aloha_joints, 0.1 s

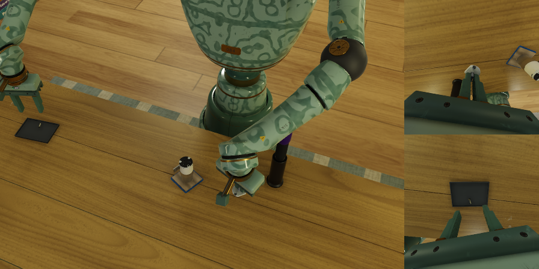R joints 79 63 -111 65 -99 66 -36, 452 -532 83, 0 0 -100, 33 -95 0, 50. L joints 83 16 -112 58 131 -88 43, 501 153 97, -27 0 -96, -35 -93 10, 6. Torso joints 384. Base. Camera 1075 285 989, -60 -25 -76, -37 93 -1
[1.448, 0.288, -1.957, 1.005, 2.285, -1.543, 0.750, 0.06, 1.387, 1.091, -1.932, 1.126, -1.722, 1.143, -0.633, 0.45, 0.384, 0.000, 0.000, 0.000]

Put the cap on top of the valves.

[1.472, 0.269, -1.974, 1.022, 2.302, -1.558, 0.623, 0.05, 1.392, 1.095, -1.932, 1.131, -1.725, 1.146, -0.632, 0.45, 0.382, 0.000, 0.000, 0.000]
